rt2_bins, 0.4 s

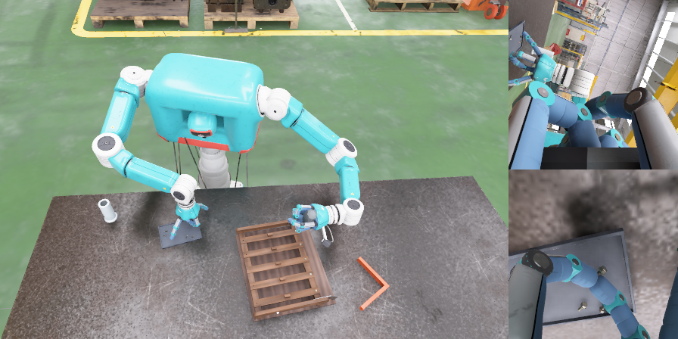R 431 32 19, 1 0 -100, 50 87 0, 0, tips 0 -5 111, 84 0 118, 0 6 111, -88 0 115. L 465 387 205, 36 -93 1, 85 33 40, 0, tips 0 -1 113, 6 0 77, 0 -11 77, -8 0 77. Base. Camera 1047 340 1105, -65 -8 -76, -18 98 4

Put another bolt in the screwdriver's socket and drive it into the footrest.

0 129 128 129 128 128 128 255 128 130 126 124 128 130 128 125 125 133 128 132 128 128 128 128 128 128 255 128 128 128 128 128 128 128 128 128 129 128 127 128 128 128
